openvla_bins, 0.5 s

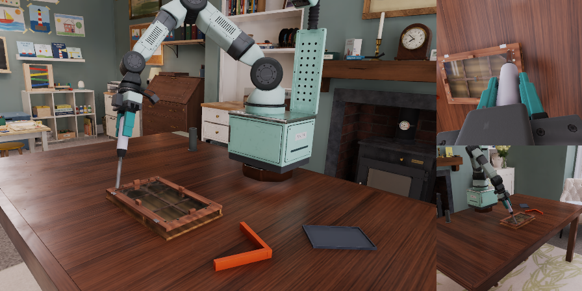R -291 -38 939, -7 98 -17, -72 7 69, 31. Camera 395, 3 -97 -25

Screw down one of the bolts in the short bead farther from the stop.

126 117 93 189 132 123 0
